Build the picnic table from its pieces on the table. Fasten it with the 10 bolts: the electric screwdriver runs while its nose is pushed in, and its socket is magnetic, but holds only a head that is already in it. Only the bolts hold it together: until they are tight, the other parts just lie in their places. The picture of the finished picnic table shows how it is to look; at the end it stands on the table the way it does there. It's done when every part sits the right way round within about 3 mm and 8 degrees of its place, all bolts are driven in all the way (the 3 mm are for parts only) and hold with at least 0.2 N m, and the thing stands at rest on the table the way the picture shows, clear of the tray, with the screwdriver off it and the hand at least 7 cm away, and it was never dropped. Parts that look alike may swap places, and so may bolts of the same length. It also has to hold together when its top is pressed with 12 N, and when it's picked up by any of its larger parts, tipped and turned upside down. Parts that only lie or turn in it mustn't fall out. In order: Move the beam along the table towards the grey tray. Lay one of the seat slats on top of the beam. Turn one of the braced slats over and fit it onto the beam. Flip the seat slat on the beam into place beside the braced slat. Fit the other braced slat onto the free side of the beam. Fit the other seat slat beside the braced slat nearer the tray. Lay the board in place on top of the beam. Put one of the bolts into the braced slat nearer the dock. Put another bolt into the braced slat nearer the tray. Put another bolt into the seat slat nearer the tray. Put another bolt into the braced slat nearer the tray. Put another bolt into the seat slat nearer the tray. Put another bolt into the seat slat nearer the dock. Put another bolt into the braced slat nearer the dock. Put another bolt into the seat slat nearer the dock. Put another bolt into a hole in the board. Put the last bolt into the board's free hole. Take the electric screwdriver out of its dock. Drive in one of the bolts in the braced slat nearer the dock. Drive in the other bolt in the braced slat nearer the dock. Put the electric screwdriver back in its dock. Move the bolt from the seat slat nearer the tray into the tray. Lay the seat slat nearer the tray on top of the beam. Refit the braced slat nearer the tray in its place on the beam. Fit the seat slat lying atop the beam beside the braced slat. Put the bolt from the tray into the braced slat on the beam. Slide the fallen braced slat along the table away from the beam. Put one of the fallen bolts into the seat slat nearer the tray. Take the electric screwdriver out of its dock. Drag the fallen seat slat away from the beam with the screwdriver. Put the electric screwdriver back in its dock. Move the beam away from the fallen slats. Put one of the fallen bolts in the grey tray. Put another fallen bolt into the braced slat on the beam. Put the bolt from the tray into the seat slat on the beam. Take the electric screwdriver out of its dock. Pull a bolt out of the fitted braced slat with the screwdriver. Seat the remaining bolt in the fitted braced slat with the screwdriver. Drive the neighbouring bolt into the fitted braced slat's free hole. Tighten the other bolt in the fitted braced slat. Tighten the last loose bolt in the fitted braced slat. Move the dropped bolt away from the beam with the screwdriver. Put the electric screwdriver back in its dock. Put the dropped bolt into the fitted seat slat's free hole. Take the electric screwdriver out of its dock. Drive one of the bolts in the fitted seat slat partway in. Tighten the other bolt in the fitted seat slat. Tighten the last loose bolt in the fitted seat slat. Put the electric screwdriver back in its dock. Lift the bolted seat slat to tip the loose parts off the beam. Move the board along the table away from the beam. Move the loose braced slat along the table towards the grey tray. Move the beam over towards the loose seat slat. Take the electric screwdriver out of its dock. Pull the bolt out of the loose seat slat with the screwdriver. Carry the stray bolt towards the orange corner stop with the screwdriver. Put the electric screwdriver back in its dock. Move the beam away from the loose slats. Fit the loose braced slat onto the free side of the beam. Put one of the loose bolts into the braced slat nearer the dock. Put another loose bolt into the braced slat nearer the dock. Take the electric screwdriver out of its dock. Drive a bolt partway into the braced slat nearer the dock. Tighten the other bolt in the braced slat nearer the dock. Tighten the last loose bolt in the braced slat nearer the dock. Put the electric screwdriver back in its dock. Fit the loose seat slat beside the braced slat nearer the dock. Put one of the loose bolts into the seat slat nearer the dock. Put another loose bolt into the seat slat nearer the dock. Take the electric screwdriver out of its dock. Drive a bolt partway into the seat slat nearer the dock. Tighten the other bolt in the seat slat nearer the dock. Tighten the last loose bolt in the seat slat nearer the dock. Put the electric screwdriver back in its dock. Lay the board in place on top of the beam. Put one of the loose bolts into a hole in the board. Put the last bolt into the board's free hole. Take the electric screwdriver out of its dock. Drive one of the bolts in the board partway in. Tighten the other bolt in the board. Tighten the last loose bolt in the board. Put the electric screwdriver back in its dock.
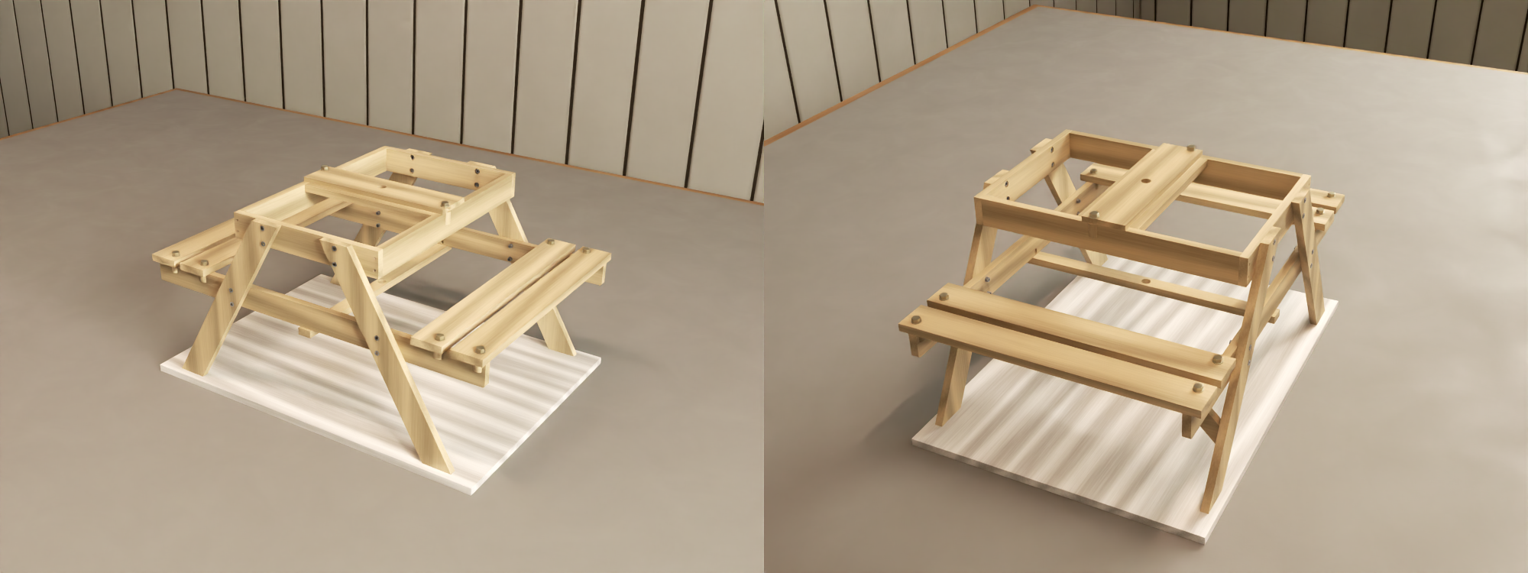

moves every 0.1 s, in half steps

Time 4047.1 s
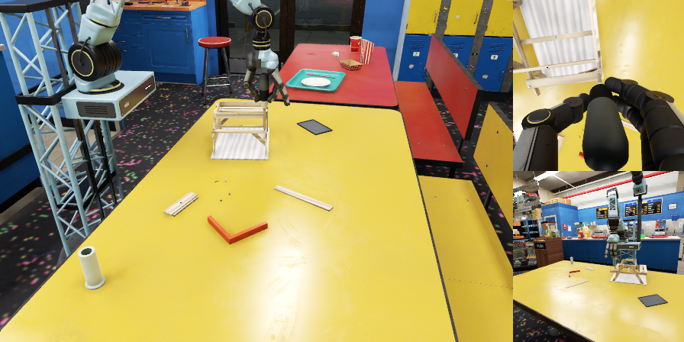C530 R504617605503600500597498478025t500478675i530517678m500526678r470595677e415473589

hold
hold
hold
hold
R502496501
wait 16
R500500500
hold
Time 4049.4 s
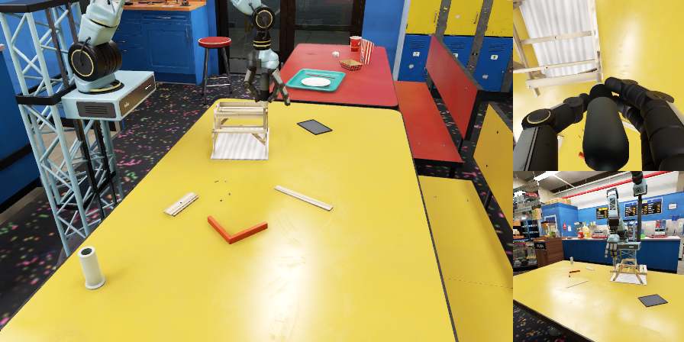C530 R504617605502600500597498478025t500478675i530517678m500526678r470595677e416473589

R497500501
hold
hold
hold
hold
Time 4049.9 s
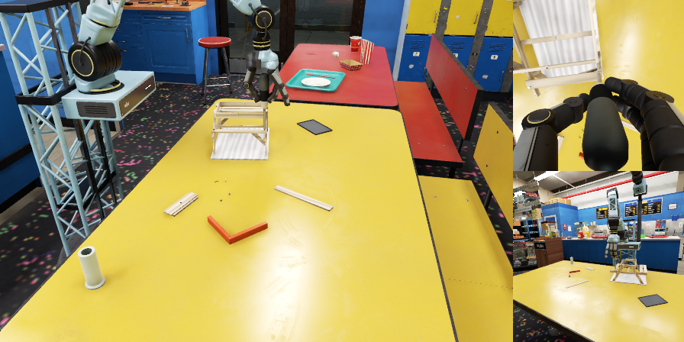C530 R504618605503600500597498478025t500478675i530517678m500526678r470595677e416473590

hold
hold
hold
hold
hold
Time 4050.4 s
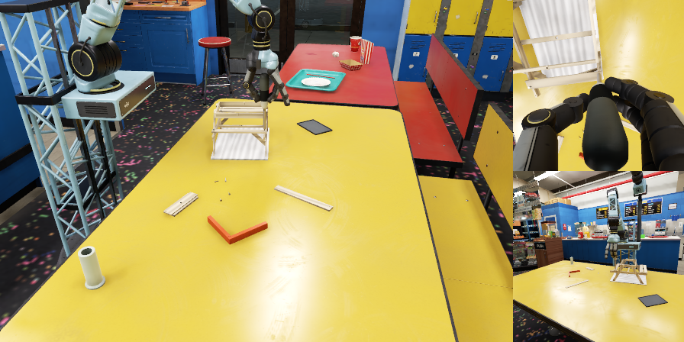C530 R504618605503600500597498478025t500478675i530517678m500526678r470595677e416473590

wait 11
R500498500
R500500500
hold
R500500500
hold
hold
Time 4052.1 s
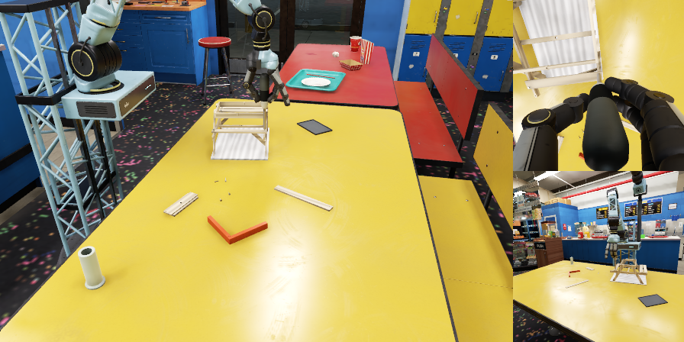C530 R504618605503600500597498478025t500478675i530517678m500526678r470595677e416473590

hold
hold
hold
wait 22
R500504500
R500508500
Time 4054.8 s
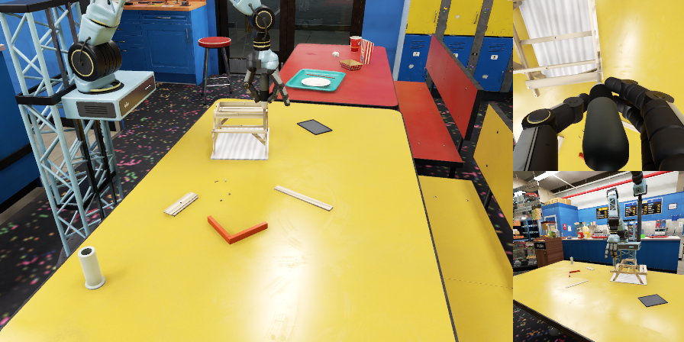C530 R504618605503600500597498478025t500478675i530517678m500526678r470595677e416473589

R500510500
R500510500
hold
hold
hold
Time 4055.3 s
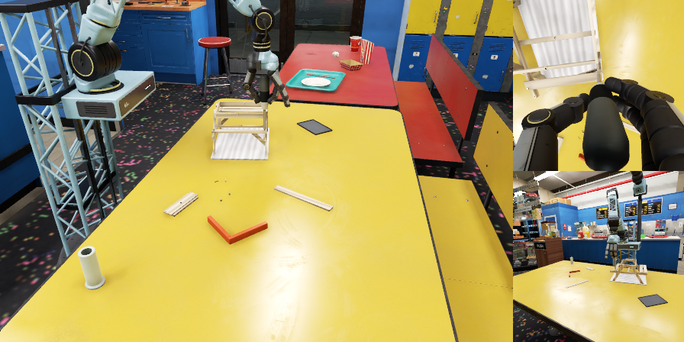C530 R504619605503600500597497478025t500478675i530517678m500526678r470595677e416474589

hold
hold
hold
hold
hold
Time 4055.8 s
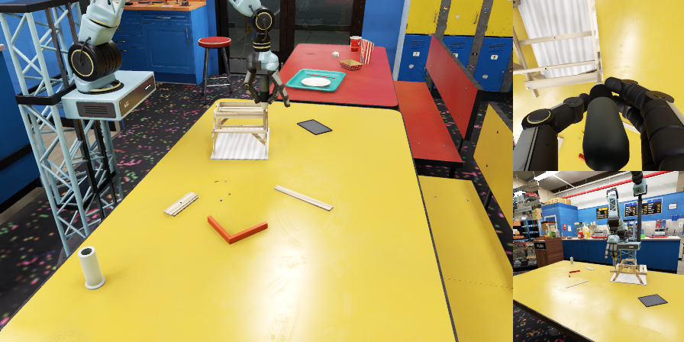C530 R504619605503600500597497478025t500478675i530517678m500526678r470595677e416474589

hold
hold
R500502500
R500498500
R500498500
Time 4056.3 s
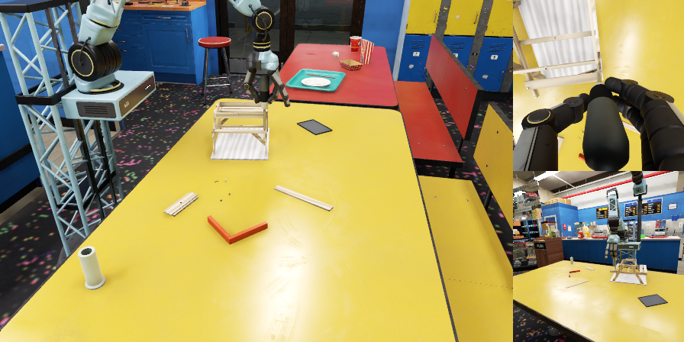C530 R504618605503600500597497478025t500478675i530517678m500526678r470595677e416474589

hold
hold
hold
hold
hold
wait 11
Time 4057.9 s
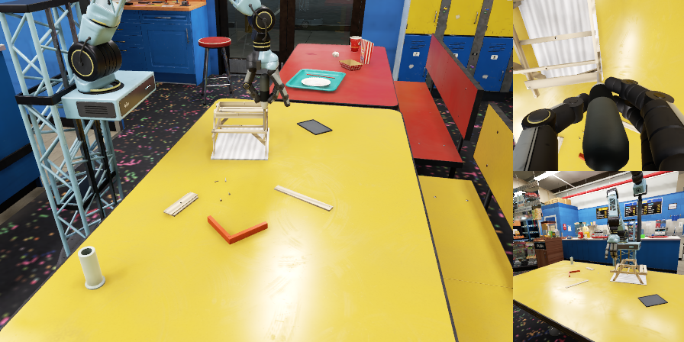C530 R504618605503600500597498478025t500478675i530517678m500526678r470595677e416474590

hold
hold
hold
hold
hold
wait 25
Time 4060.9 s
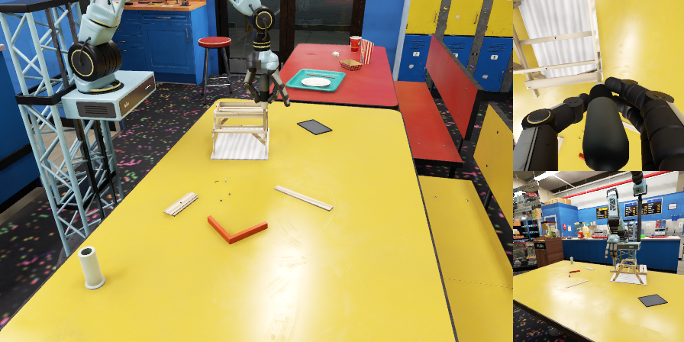C530 R504618605503600500597498478025t500478675i530517678m500526678r470595677e416474590

R497502489508500498500
R492506473521500495500e487498461
R489508458531500494500e483500448
R489512453536500492500e485506440
R490516456539500491500e488514434
